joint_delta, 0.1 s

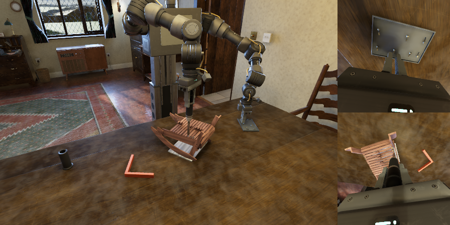R joints 105 10 -127 70 -61 25 -58, 633 -176 307, 0 0 -100, 50 -87 0, 31. L joints 60 34 -95 75 -62 -18 9, 501 300 29, 0 0 -100, 89 -47 0, 9. Torso joints 868. Base. Camera 1287 -552 657, -81 34 -47, 40 92 -2

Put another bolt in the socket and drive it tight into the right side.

R500499500499499501500469 L500500500501500500500501 B500500500
